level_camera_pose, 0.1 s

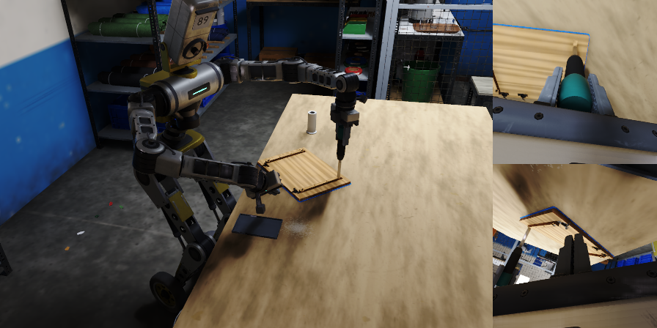R 67 811 1184, 43 67 61, -87 48 8, 2. L 312 707 1343, -1 100 0, 34 0 -94, 36. Base. Camera 888, -2 51 86, 100 4 0
R517703546543567561413548508002 L578677586499600500534500406036 B500500500

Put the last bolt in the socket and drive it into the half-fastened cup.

R518702551549554569414542528000 L578679586499600500534501406026
